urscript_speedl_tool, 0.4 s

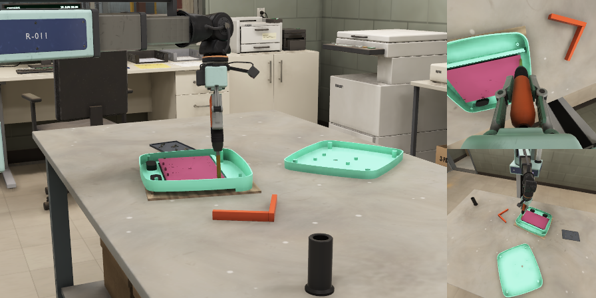R -20 306 1547, 2 98 -17, 6 -17 -98, 30. Base. Camera 473, 0 23 97, 100 1 0

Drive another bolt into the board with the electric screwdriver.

speedl(in_tool([0.000, 0.000, 0.000, 0.00, 0.00, 0.00]), a=5)
rq_move(203)
set_base([0.000, 0.000, 0.000])
